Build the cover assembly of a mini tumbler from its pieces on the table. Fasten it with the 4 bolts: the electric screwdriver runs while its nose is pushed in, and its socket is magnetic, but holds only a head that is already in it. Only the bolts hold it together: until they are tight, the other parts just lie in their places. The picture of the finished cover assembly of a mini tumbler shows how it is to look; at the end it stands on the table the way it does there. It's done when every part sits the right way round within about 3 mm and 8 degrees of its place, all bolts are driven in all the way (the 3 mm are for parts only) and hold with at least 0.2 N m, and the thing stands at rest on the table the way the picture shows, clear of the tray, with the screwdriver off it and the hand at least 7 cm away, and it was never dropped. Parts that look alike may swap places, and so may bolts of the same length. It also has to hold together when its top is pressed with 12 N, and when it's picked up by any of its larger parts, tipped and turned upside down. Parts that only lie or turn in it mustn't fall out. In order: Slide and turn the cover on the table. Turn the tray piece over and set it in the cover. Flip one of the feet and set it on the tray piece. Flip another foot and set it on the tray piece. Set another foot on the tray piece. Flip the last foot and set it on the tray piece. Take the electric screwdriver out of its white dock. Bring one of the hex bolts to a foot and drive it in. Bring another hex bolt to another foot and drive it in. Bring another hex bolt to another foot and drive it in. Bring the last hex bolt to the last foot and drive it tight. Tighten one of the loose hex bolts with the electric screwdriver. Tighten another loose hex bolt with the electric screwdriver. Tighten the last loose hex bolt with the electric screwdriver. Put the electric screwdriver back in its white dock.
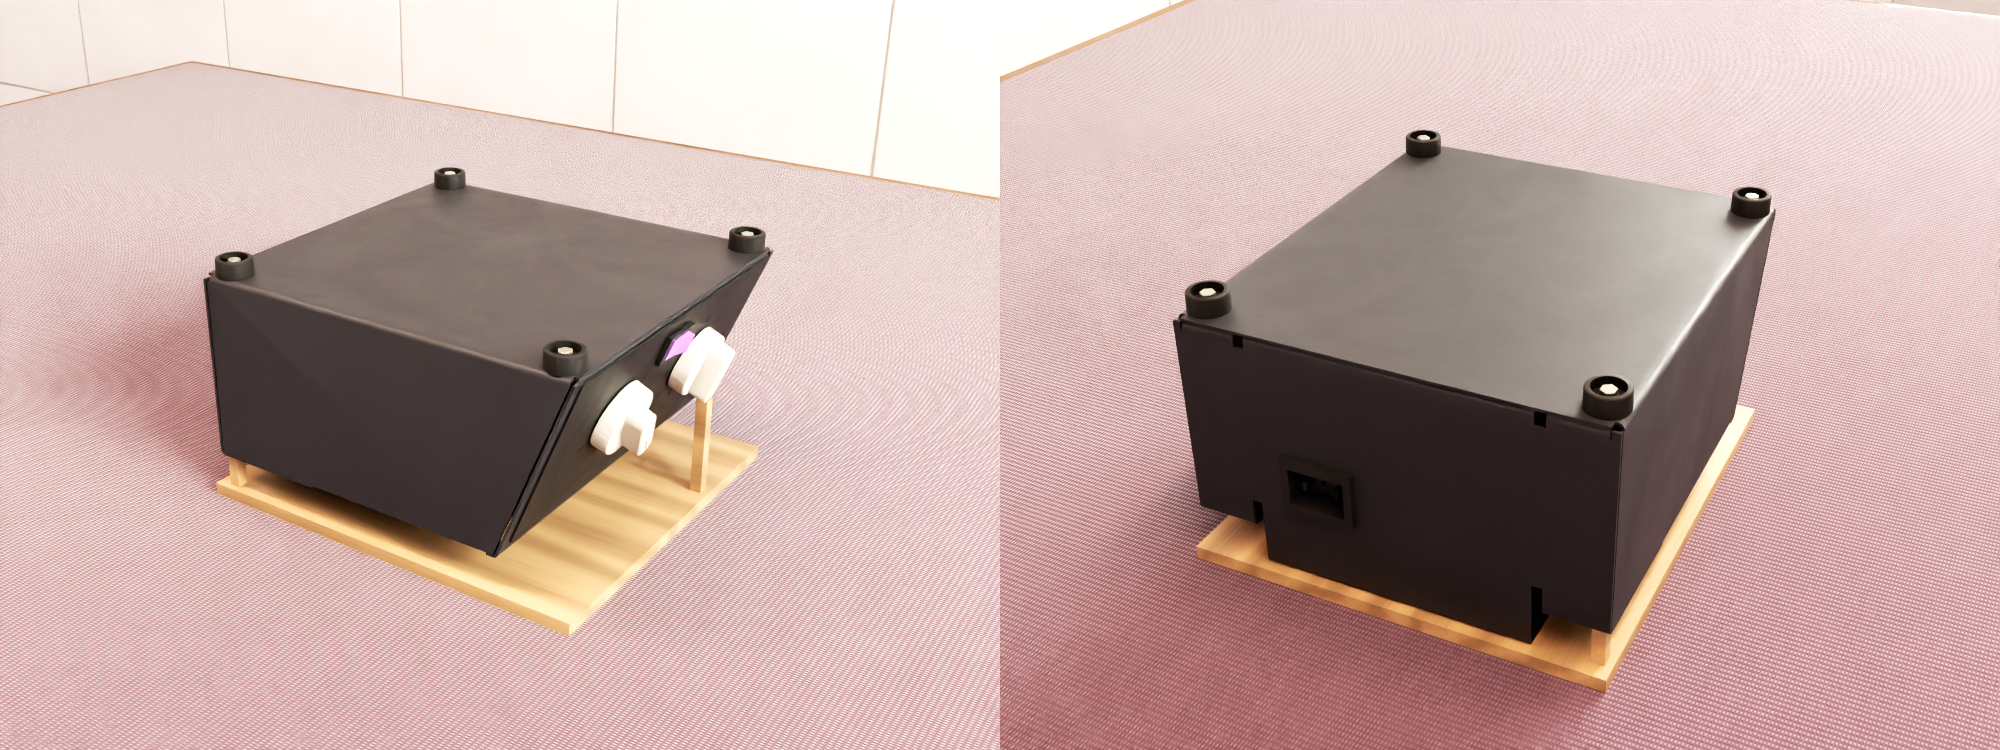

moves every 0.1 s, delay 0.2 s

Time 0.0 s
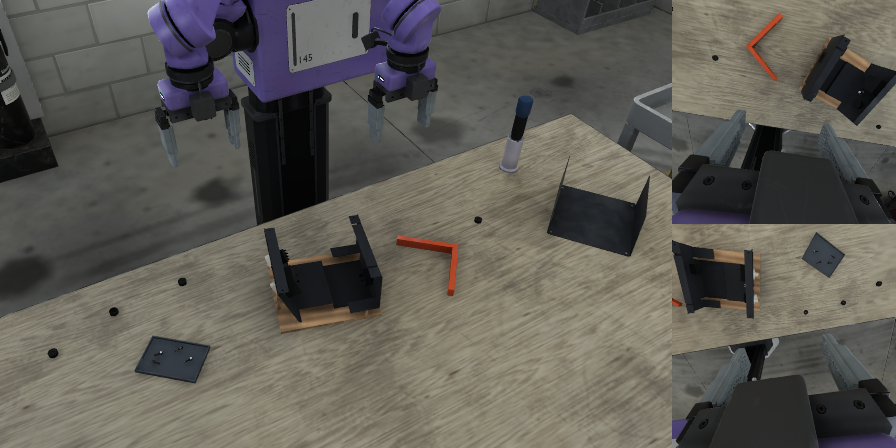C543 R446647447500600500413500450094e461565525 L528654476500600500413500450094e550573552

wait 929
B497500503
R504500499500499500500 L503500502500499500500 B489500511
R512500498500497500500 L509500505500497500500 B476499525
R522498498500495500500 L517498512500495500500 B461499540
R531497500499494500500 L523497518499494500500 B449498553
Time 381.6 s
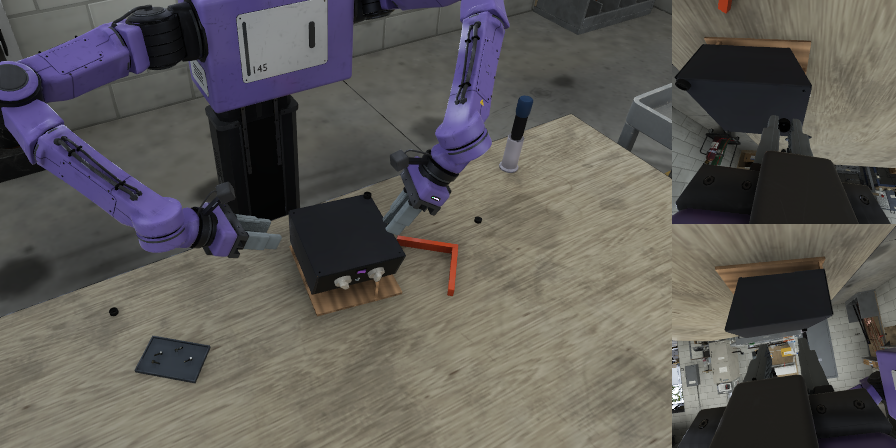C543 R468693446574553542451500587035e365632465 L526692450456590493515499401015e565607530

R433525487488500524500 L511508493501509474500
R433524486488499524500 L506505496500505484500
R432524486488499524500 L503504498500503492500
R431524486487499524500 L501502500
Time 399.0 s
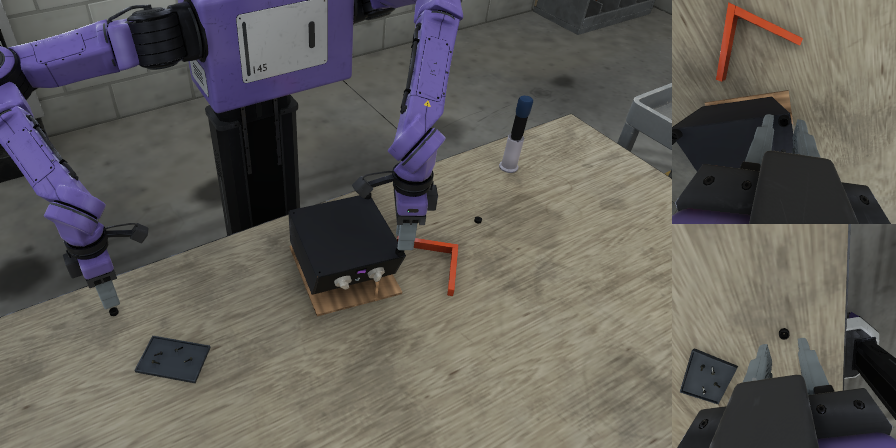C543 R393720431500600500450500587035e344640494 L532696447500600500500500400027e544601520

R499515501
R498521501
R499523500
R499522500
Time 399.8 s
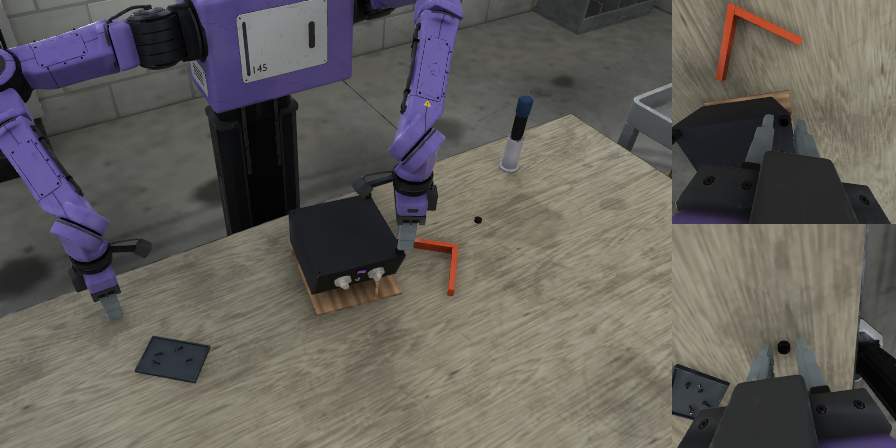C543 R392730431500600500450500587031e345639490 L532696447500600500500500400027e544601520

R500500500500500499496
R500500500500501500466
hold
R500500500500500500500
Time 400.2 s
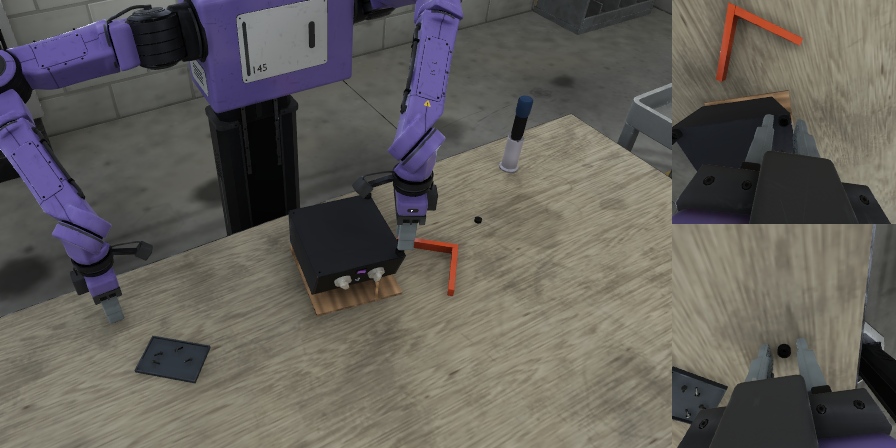C543 R392731431500600500450500586030e346639490 L532696447500600500500500400027e544601520

hold
hold
hold
hold
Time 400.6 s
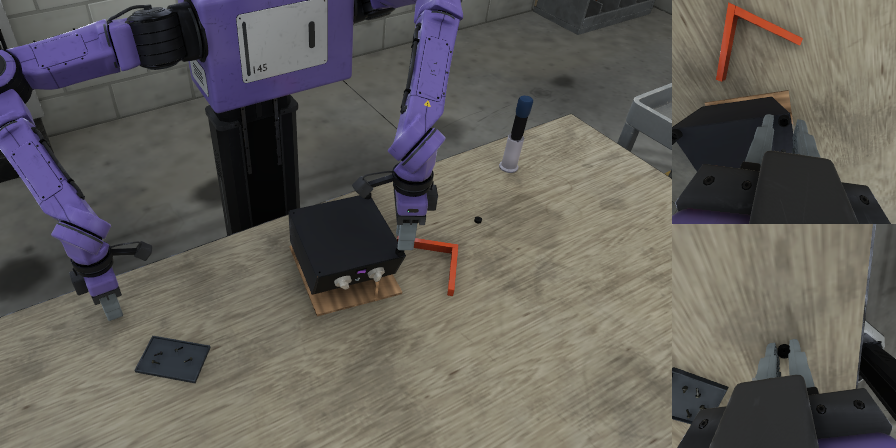C543 R392731431500600500450500587016e346639490 L532696447500600500500500400027e544601520

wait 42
L501500502
R501497500 L505502505500499500500
R501495500 L510504511500497500505
R501490500 L519508519500494500500
R503487502 L526511528500492500500
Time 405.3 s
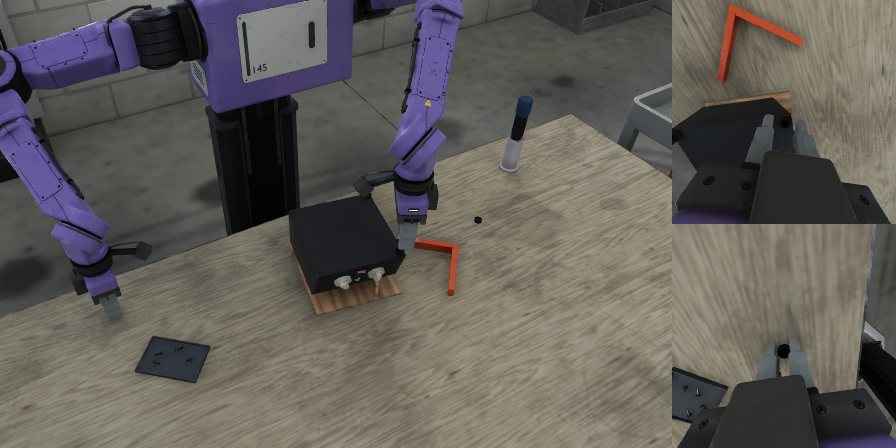C543 R392731431500600500450500587016e346639490 L533697448500600500501500400029e544600520

R511483505500498500500 L534515537500490500500
R521481510500496500500 L538517542500489500500e524488521
R534479516500494500500 L541519544500488500500
R545479522500493500500 L541519544500488500503
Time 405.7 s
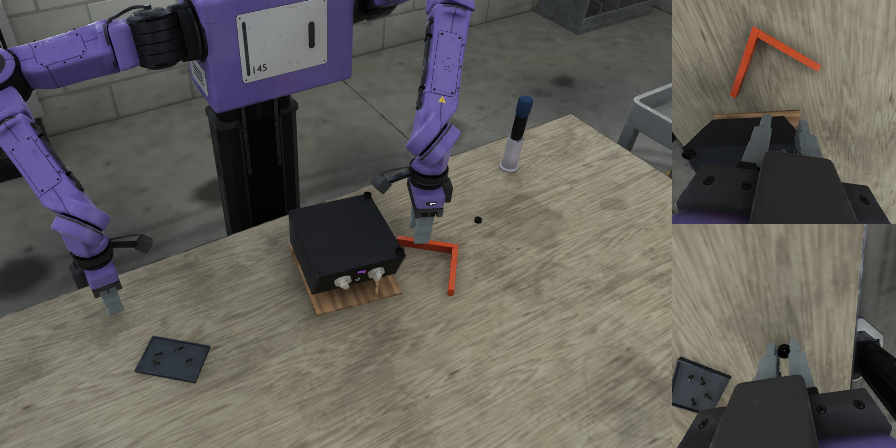C543 R394726431501600500449501586016e345640492 L542701458500600500510500401032e548597524

R554479526500491500500 L541519544501487500500
R558481528501490500500 L540519543501488500500e521496520
R558481528501489500500 L539520543500488500500
R558481528501489500500 L540520543500488500500
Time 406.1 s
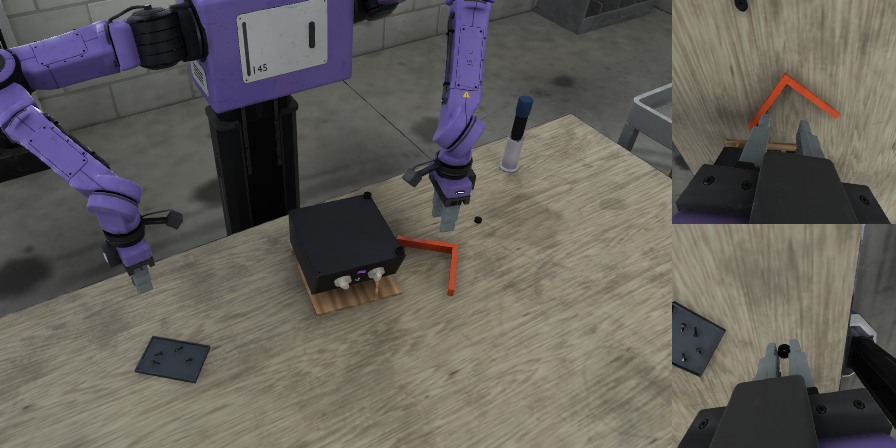C543 R410719439500600499441501581016e346639489 L556707473500600500525500403035e556593532

R558480528500489500500 L541520544500487500500
R559480529500490500500 L540519543501488500500e521503519
R560480529500490499500 L536517539500489500500
R561480529500490499500e545480456 L530514533500491500500
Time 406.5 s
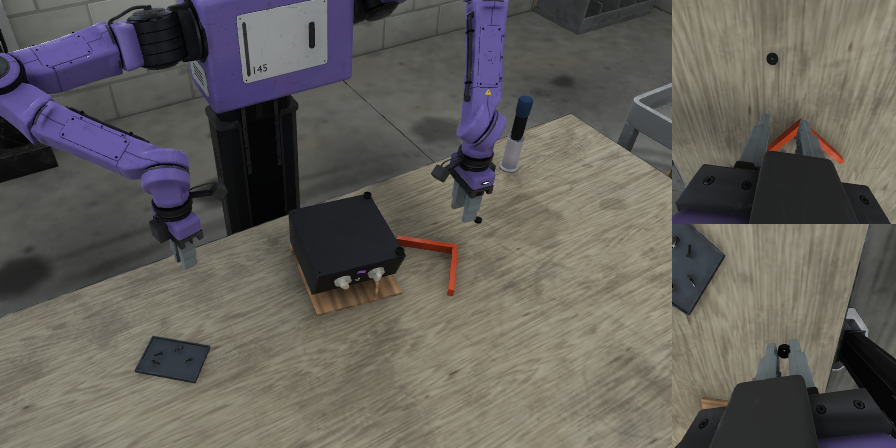C543 R430712449500600500431500573016e353635478 L569714488499600500539500408035e563593539

R561481529501489499500 L523511524500493500500
R561482529501489499500 L515507516501495500500
R560483528501489499500
R559483526500490499500e563481472 L503501503
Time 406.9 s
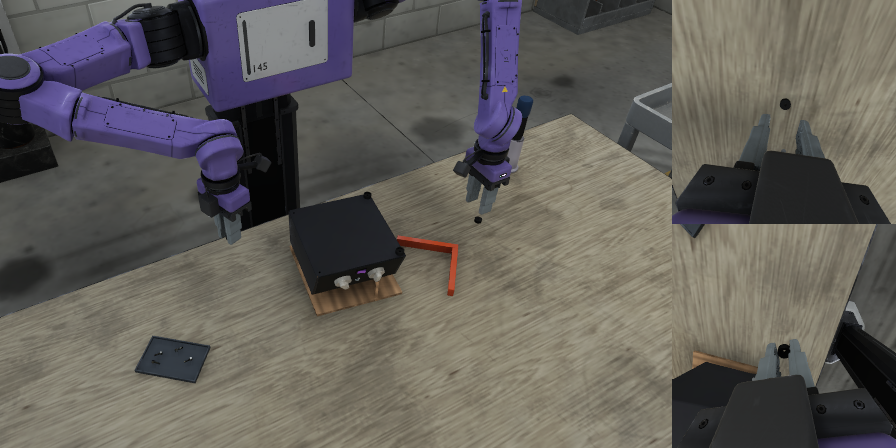C543 R450705460500600500423500564016e368628463 L579719499499600499549500413035e570594544

R554483523500491499500
R547485520500492499500
R535488516500494499500e538491492
R524492512
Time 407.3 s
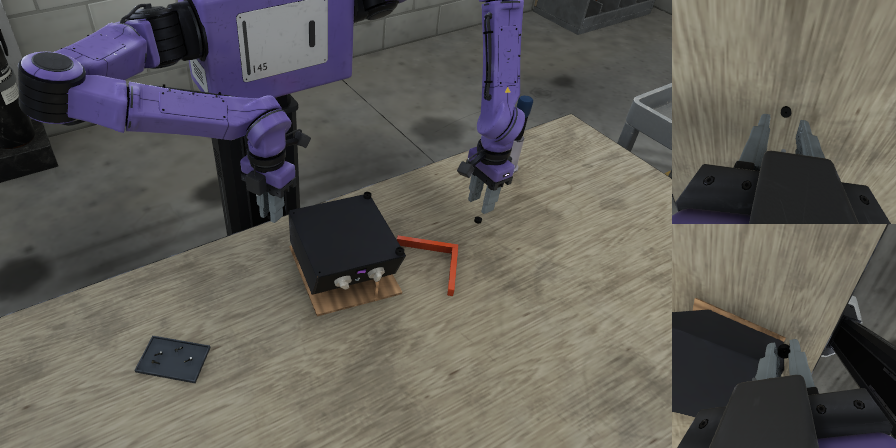C543 R470700469500600500416500554016e389621452 L581720500499600500550501414035e570594545

R512496506
R505498502
hold
R500500500500499500500
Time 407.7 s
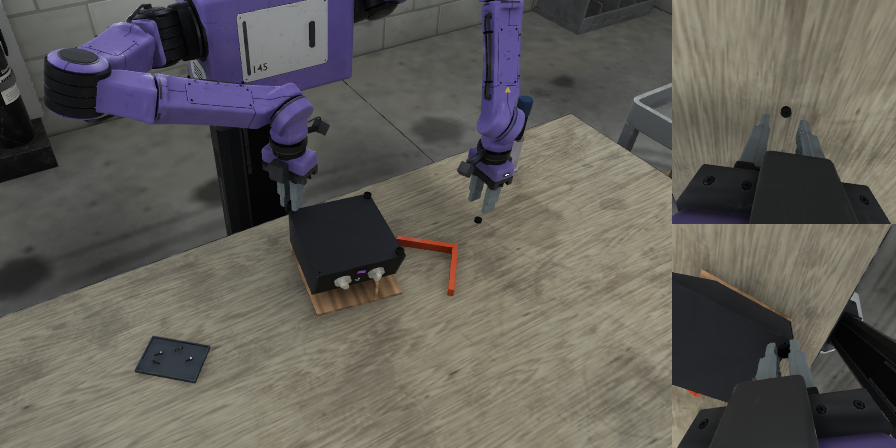C543 R478697473500600500414500550016e401618450 L581720500499600500550501413035e570594545

hold
hold
hold
hold
hold
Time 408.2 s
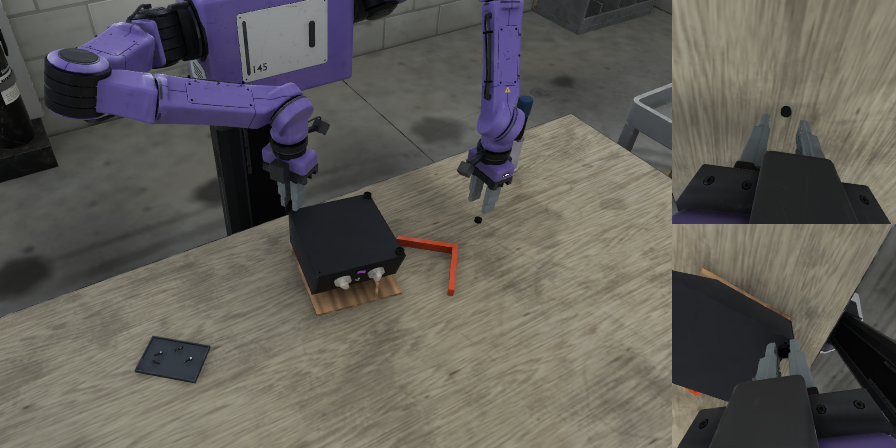C543 R478697473500600500413500550016e401618450 L581720500499600500550501413035e570594545

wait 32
R500501501
R500504502
R501508503
R501511503
R501512502
R501511501
R501509501
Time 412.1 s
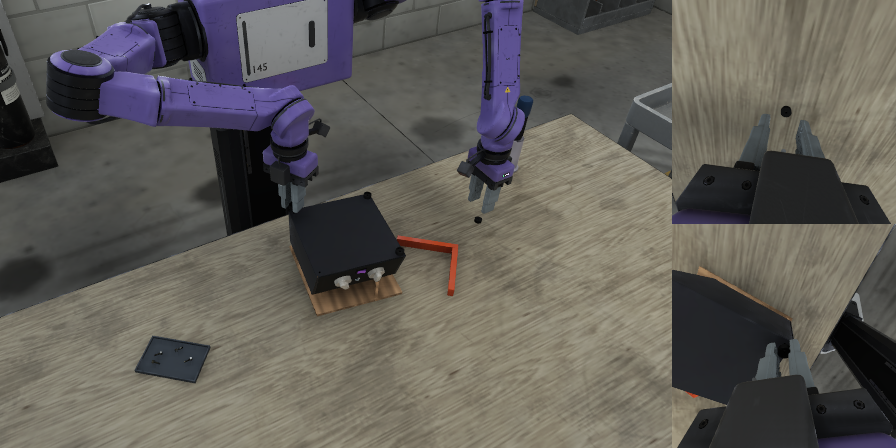C543 R478699474500600500413500550016e402618450 L581720500499600500550501413035e570594545

R500506500
hold
hold
hold
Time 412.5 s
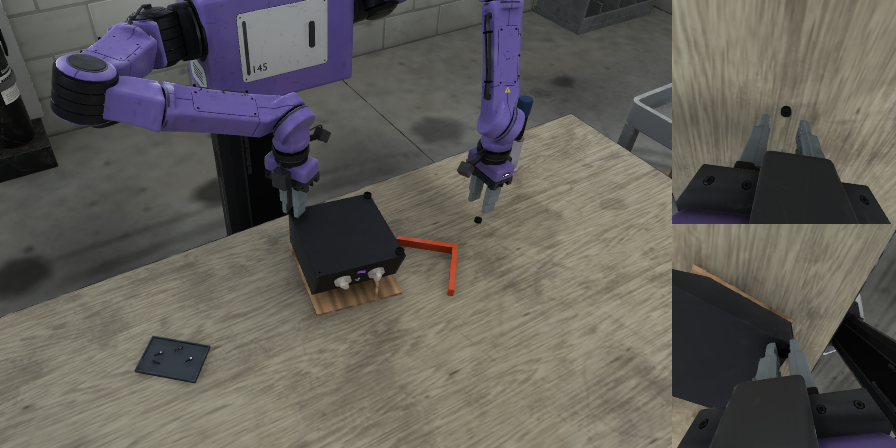C543 R479703474500600500413500550016e403620449 L581720500499600500550501413035e570594545

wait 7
R500500501500500500514
R500500501500500500511
hold
R500500500
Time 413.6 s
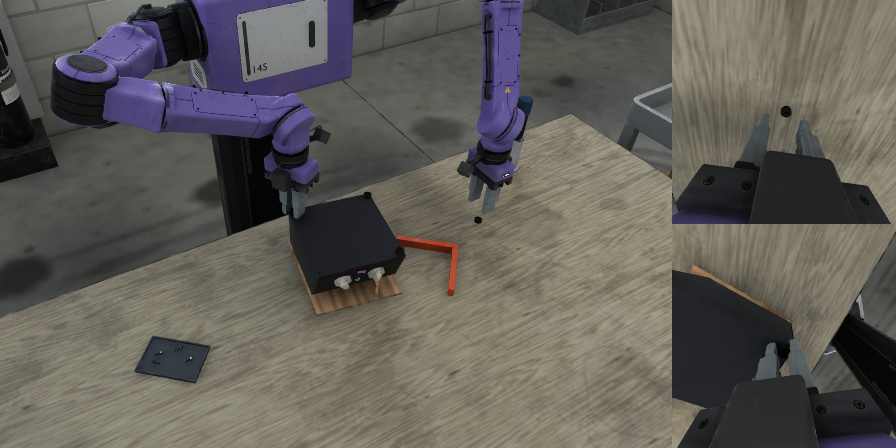C543 R478703474500600500413500550021e403620450 L581720500499600500550501413035e570594545

hold
R500496499
R499491499e496499501
R499485498
R498483497
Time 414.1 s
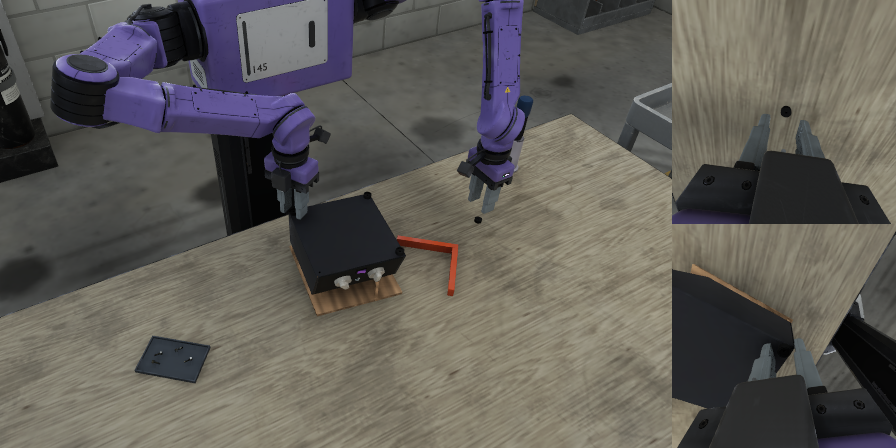C543 R478703474500600500413500550027e403620450 L581720500499600500550501413035e570594545

R499486497
hold
hold
hold
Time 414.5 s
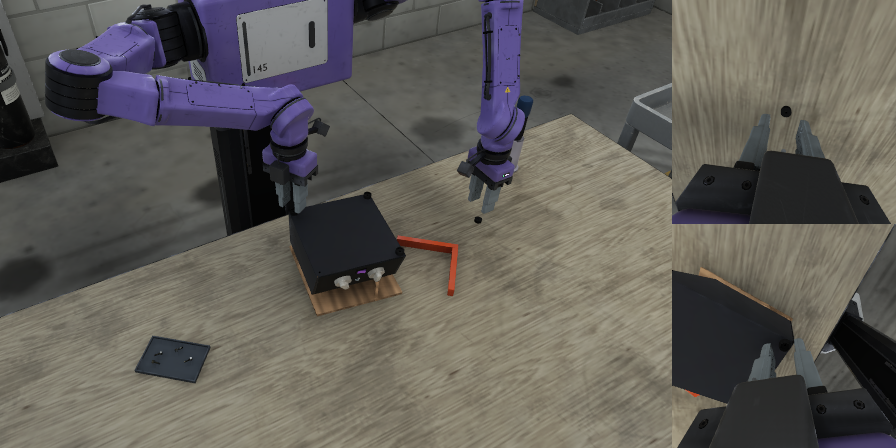C543 R478698473501600500413501550027e401618450 L581720500499600500550501413035e570595545

hold
R499500501
hold
hold
hold
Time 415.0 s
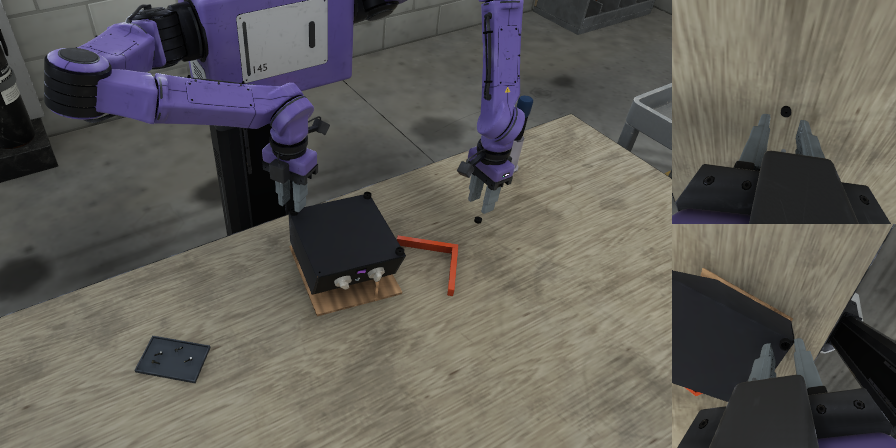C543 R478697473500600500413500550027e401617450 L581720500499600500550501413035e570595545

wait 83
L500501500500500500503
L500504500
L500510500500500500494
L501517499
L501523499
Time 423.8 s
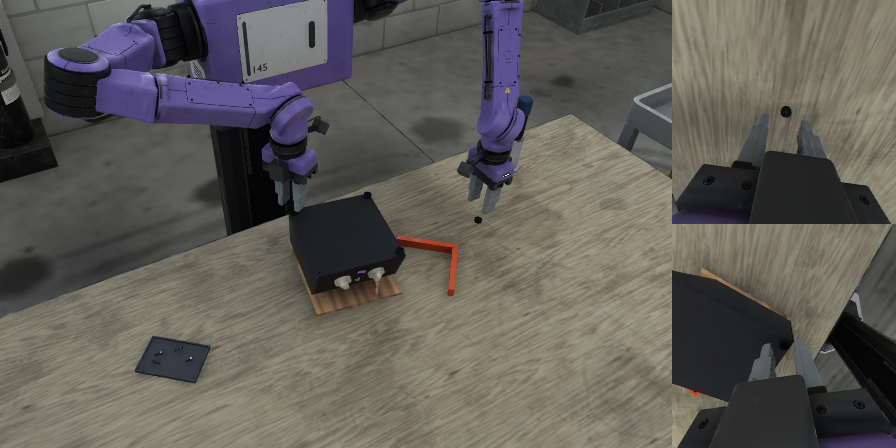C543 R478697473500600500413500550027e401617450 L581720500499600500550501413038e570595545

L501522498499500499500
L501519499
L500512500
L500508500
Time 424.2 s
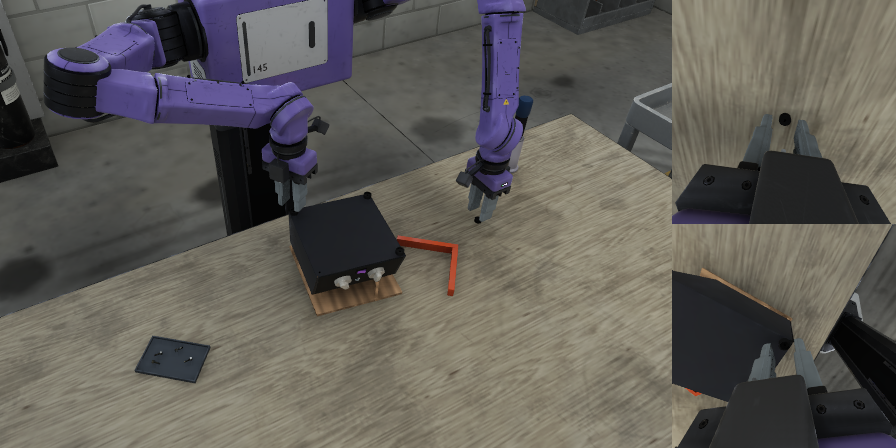C543 R478697473500600500413500550027e401617450 L581727500499600500550501414031e571600541

hold
hold
hold
L500500500500500500469
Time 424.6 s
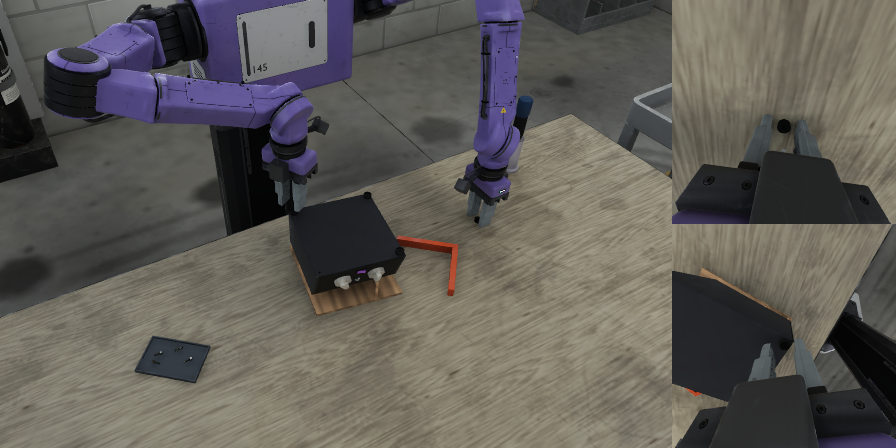C543 R478697473500600500413500550027e401617450 L581731500500600500550500413031e571602539

hold
hold
hold
hold
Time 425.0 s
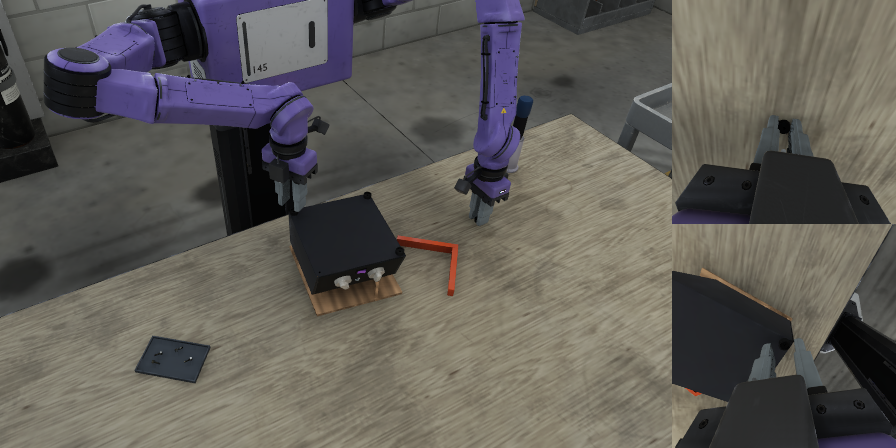C543 R478697473500600500413500550027e401617450 L581731500500600500550500413016e571602539

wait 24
R501499500502501499500 L500499500
R502499500505502497500 L500497500
R505498500511505493500 L500494500
R507497499518507488500e470521503 L500490500
R511494498524510482500 L496485497499500503500e506493514
R515491496530512477500 L488480492497500507500
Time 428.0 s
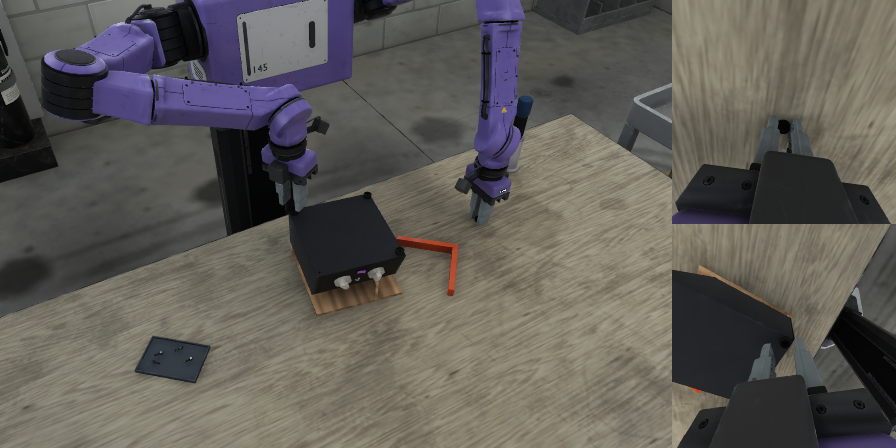C543 R479697473503600505414500552027e399619450 L581730500500600500550500413016e571601540

R520488492532513474503 L477476486493500513500
R525484488533514472500 L466472479490500518500
R529481484532514470495e478532510 L455470472487500524500e529513541
R532478479531515468500 L447468466485500529500
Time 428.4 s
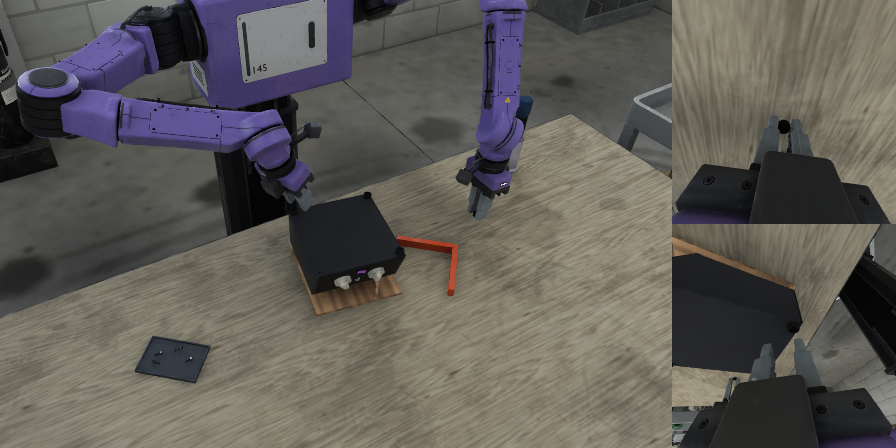C543 R483694472528590534422501563030e386628453 L578724497494600496550500413016e573599546

R533477474529515466500 L444466464483500532500
R535475470528515465500 L443463463482500533500
R534475468525514466500e507540504 L443461464481500533500
R531475469522513469500 L444461464481500533500
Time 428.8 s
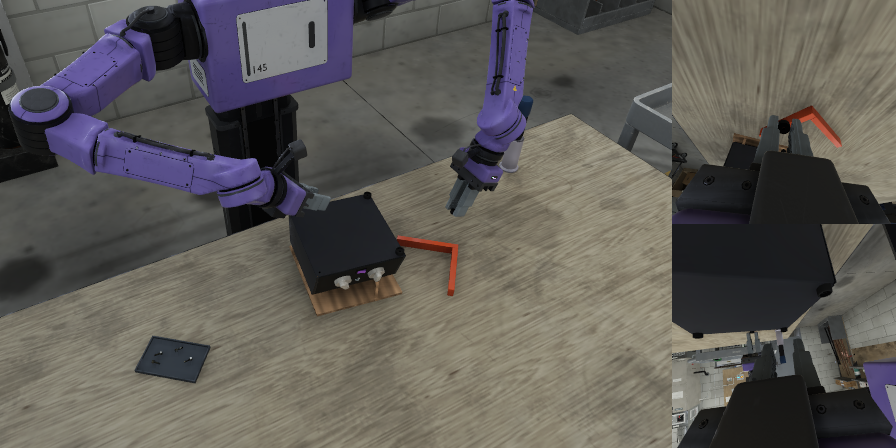C543 R494687466563556555434500575025e380639455 L561713487464591480550500413016e583605559

R525479473517511474500 L445460464481500533500e513547510
R519484480513508480500 L446459465482500533500
R512490487508505487500 L446458466482500533500
L446457467482499533500
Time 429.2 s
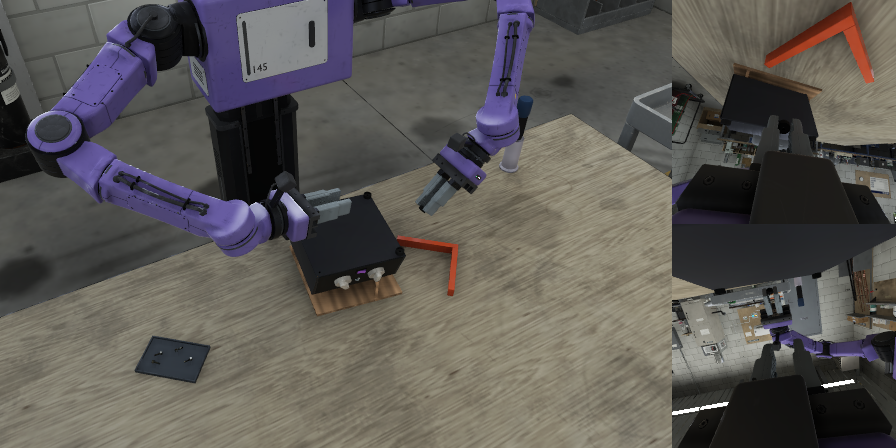C543 R504679455584514553447500585025e383652456 L542700474434565463550500413016e589618564

L449459468483499531500
L455463471484499528500
L465470477487499523500
L474479484490499518500
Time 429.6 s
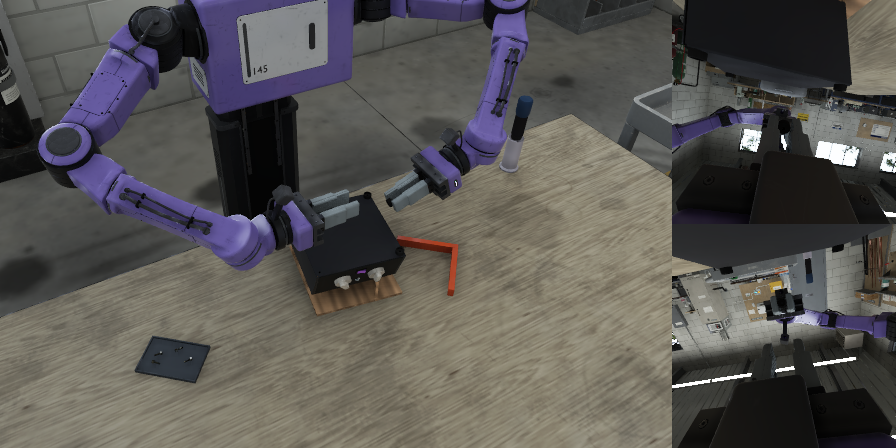C543 R507676452587501550450500587025e385656457 L523685462416528453549500413016e589633561

L484487490494499512500
hold
hold
L499499500
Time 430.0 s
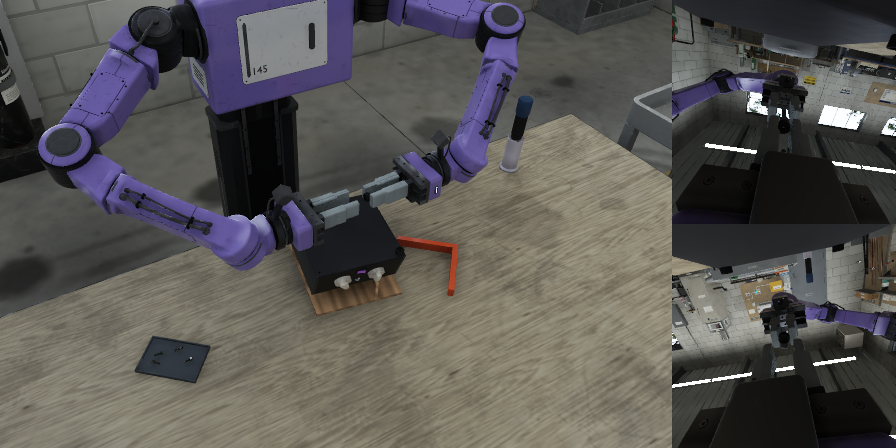C543 R507676452587500550450500587025e385656457 L513676455413502450550500413016e587644556

hold
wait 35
R503499502
R506498504
R510498506
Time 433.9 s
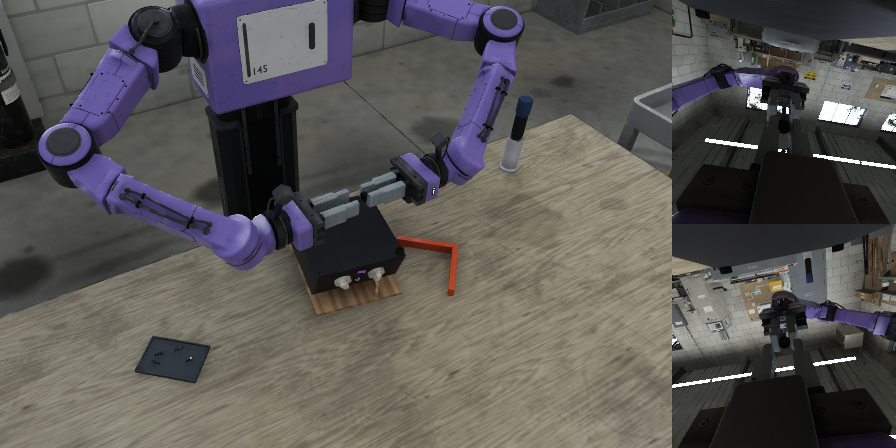C543 R507676452587500550450500587025e385656457 L513676455413500450550500413016e587645556

R512499507
R511500506
R509500505
R505500503
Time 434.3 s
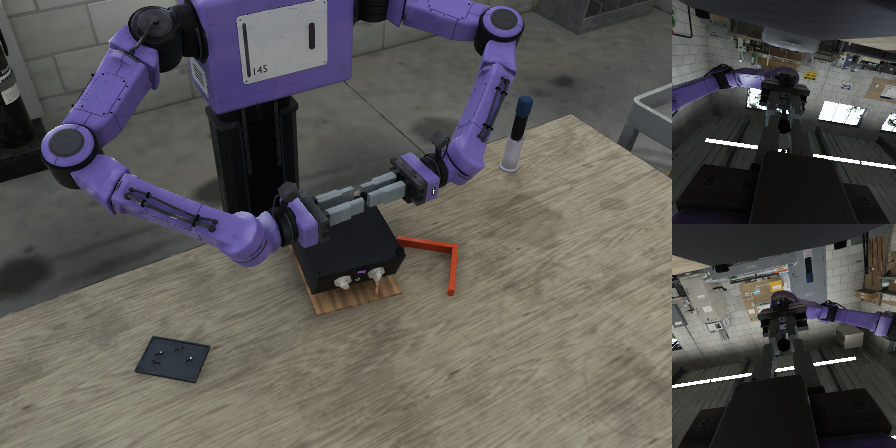C543 R510676454587500550450500587025e387657456 L513676455413500450550500413016e587645556

hold
hold
R500500500500500500475
hold
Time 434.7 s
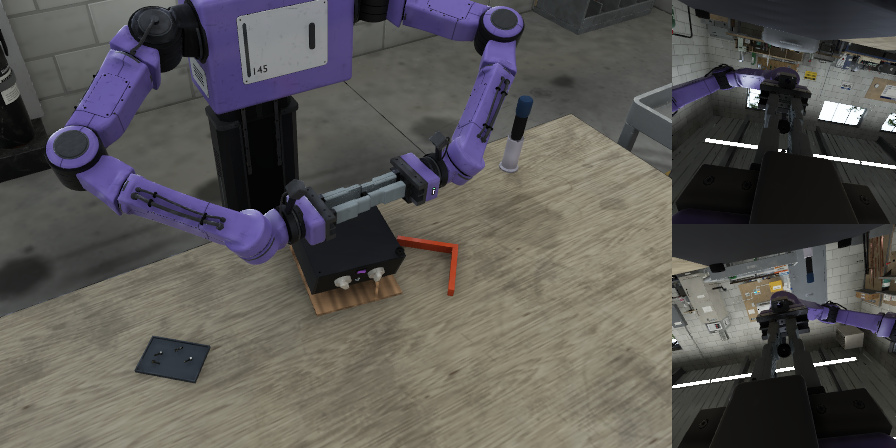C543 R513676455587500550450500587025e388657456 L513676455413500450550500413016e587645556

hold
L500500500
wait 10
L500500500500500500515
L500500500500500500511
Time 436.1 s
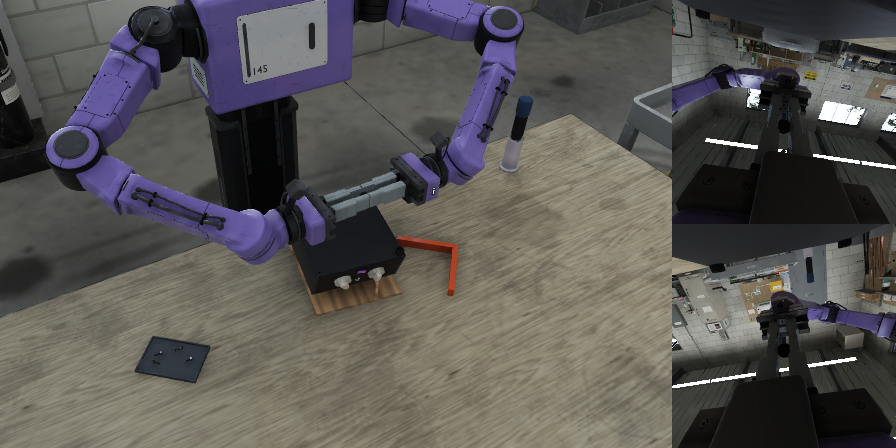C543 R513676455587500550450500587015e388657456 L513676455413500450550500413016e587645556

hold
hold
hold
hold
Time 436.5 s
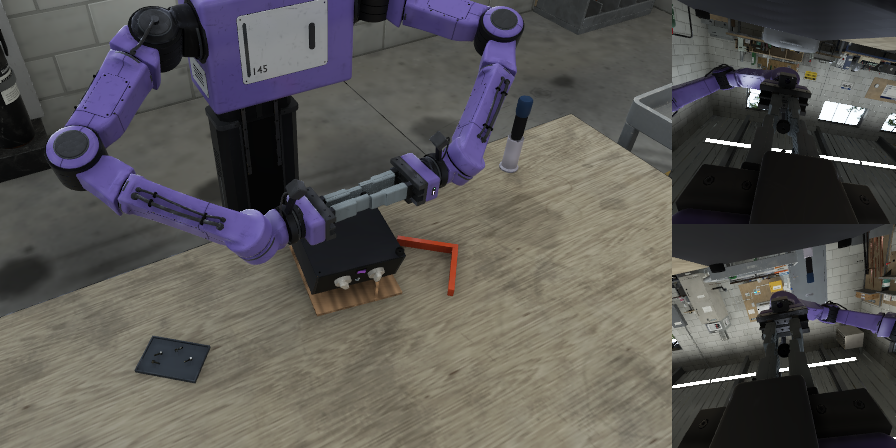C543 R513676455587500550450500587015e388657456 L513676455413500450550500413027e587645556

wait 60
R499499500 L501500501
R498499499 L502500501
R496500497 L504500503e501503505
R494502496499499502500 L507500505500500500505
R492505494496497507500 L513500511500501499500
R490508493491494514500 L519500518
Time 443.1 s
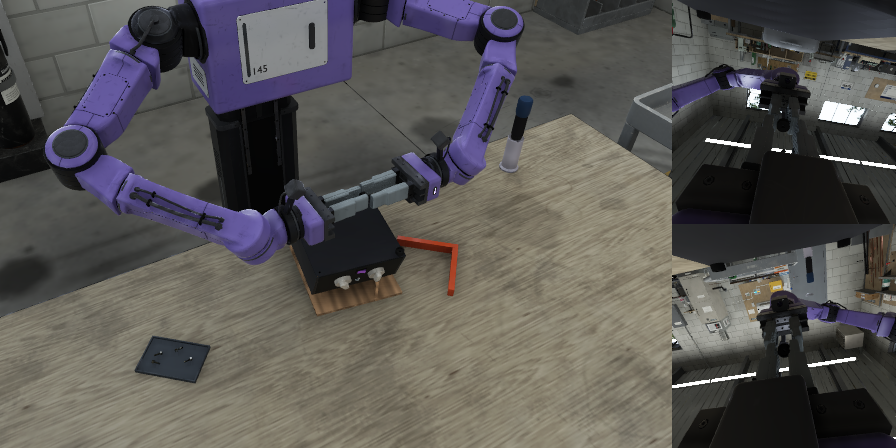C543 R512676454587500550450500587015e388657456 L514676455413500450550500413027e587645556

R488513490485491522500 L527499528501502497500
R485518488479488530500e512461487 L533499537503503496509
R483522485473486535500 L540499544503505494500
R480524481469485538500 L544500547504507492506
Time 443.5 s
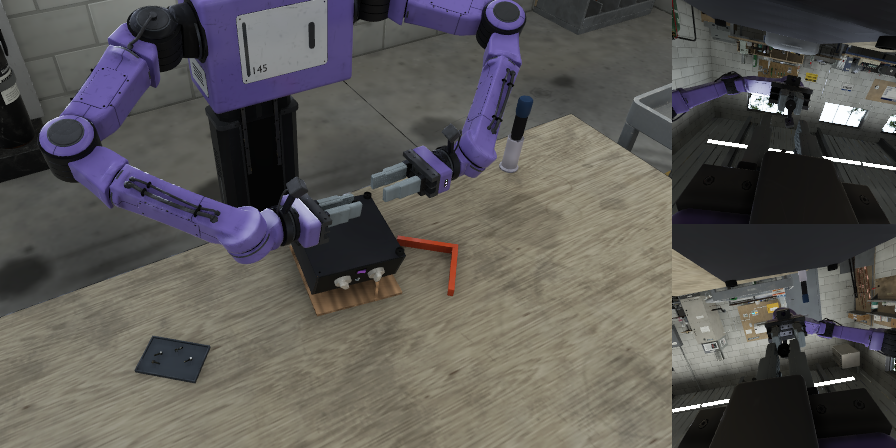C543 R508679452581521555444501583015e388651454 L520676462413502451549500413041e589643562

R479525477467485538500e531456489 L545500548505508490500
R478524474465485537500 L544500549506510487506e502485540
R478522474463484535500 L543500550506511485500
R479520474462484532500 L544503550506513483506
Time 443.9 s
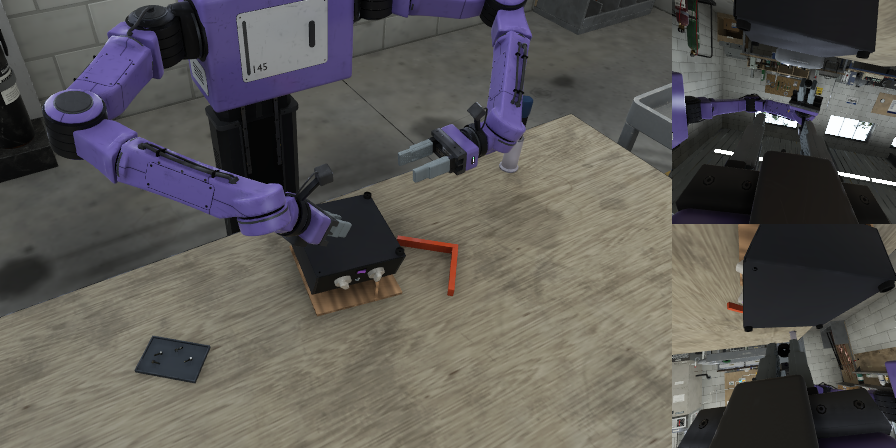C543 R502687445552570550430501571015e396636450 L535675478410513457543500410053e592636577

R481516476464485528500 L546502550506514481500
R484513479469488524500 L548503551506515480503
R489509484476491517500e521484502 L549502552506516478500e496496525
R493505490484494511500 L549502552505517476500
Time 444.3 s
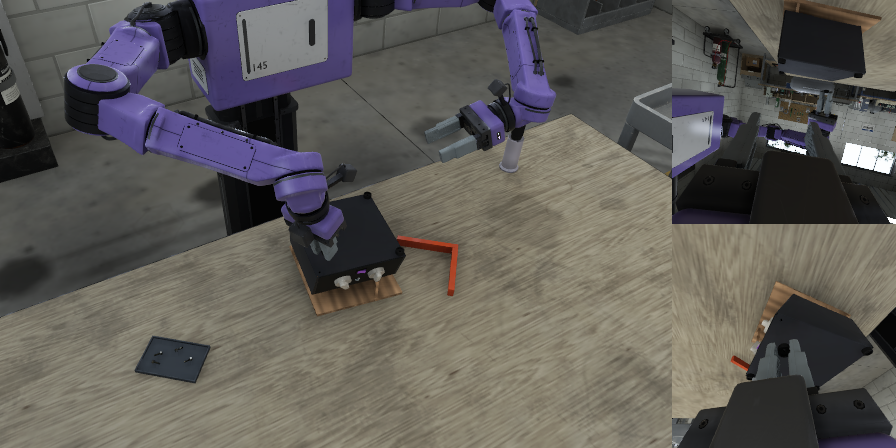C543 R495694436514597518418501557015e407623449 L550676496410533472529499404062e591632589

R497503496492496506500 L550503552504518473500
L551504551502519472500
L551505551501520471500
L552504550500521470500
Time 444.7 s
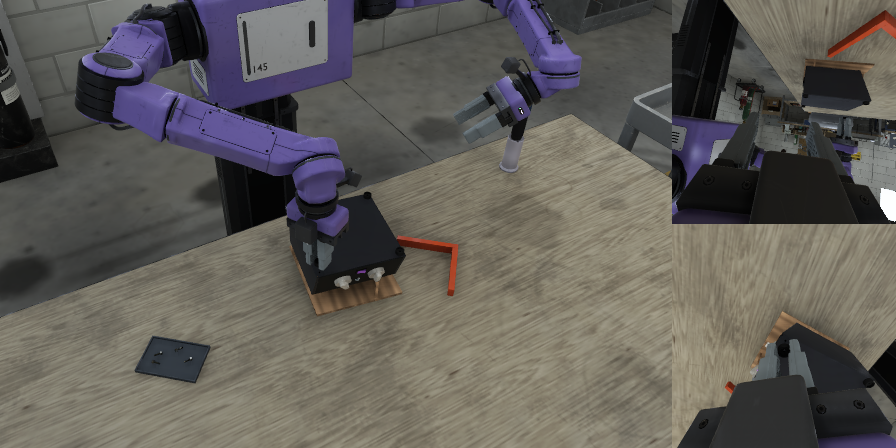C543 R492696432500600500414500551015e413619449 L567677514420559491511499401062e590631598

L553503550498521468500
L554501549496522466500
R499500500 L555499549493523465500
L554497546491523466500
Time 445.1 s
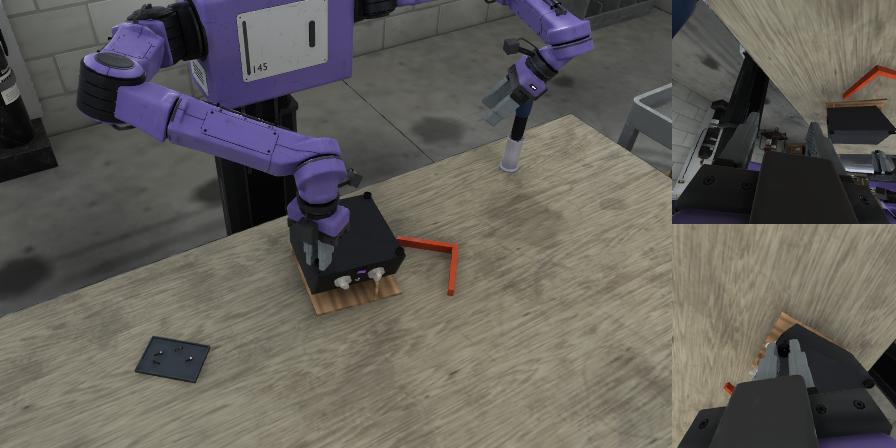C543 R492696432500600500414500550015e413619449 L584678532445583506486498401062e587631606

L550497540490522469500
L543498533490519473500
L533499524492515479500
L522500516495510486500
